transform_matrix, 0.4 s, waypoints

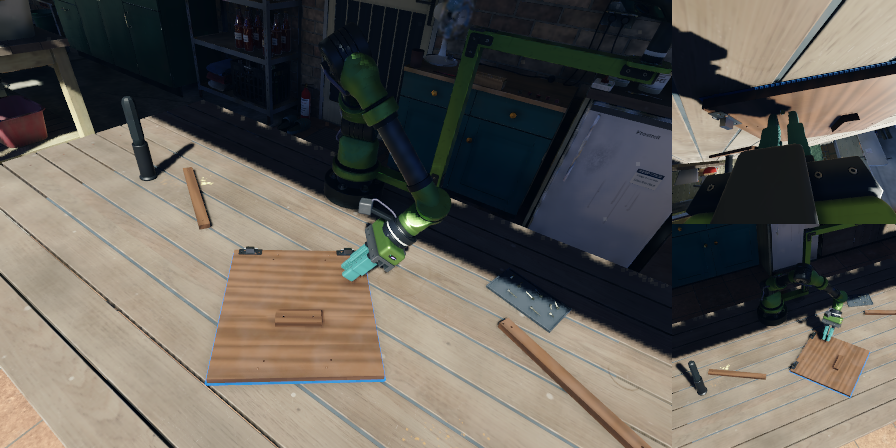R 300 180 35, 39 -49 -78, 78 62 0, 14. Camera 792 431 593, -67 -40 -62, -57 82 8
matrix: -0.485 0.783 0.388 0.300 0.612 0.622 -0.489 0.180 -0.625 0.000 -0.781 0.035; gripper: 0.014

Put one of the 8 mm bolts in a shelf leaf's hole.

matrix: -0.410 0.787 0.461 0.297 0.526 0.616 -0.586 0.181 -0.746 0.002 -0.666 0.053; gripper: 0.020
